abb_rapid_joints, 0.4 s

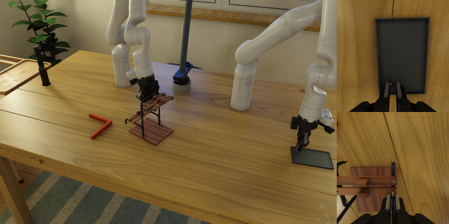R joints 63 28 28 119 -35 33 -117, 346 -28 100, 5 16 -99, -95 30 0, 6. L joints 100 -44 134 119 52 39 -96, 330 609 42, 0 0 -100, 100 9 0, 10. Camera 1344 449 814, -77 -30 -57, -36 93 -1
T_ROB_R: MoveAbsJ [63.0,28.4,27.7,118.6,-35.2,32.8,-117.4], vmax, fine, tool0;
T_ROB_R: g_MoveTo 5.9;
T_ROB_L: MoveAbsJ [99.7,-44.5,134.3,118.6,52.0,39.4,-95.9], vmax, fine, tool0;
T_ROB_L: g_MoveTo 10.0;

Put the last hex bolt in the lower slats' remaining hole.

T_ROB_R: MoveAbsJ [62.8,28.8,27.3,118.7,-35.6,32.4,-117.1], vmax, fine, tool0;
T_ROB_R: g_MoveTo 0.1;
T_ROB_L: MoveAbsJ [98.1,-45.4,131.6,119.6,54.8,40.5,-87.8], vmax, fine, tool0;
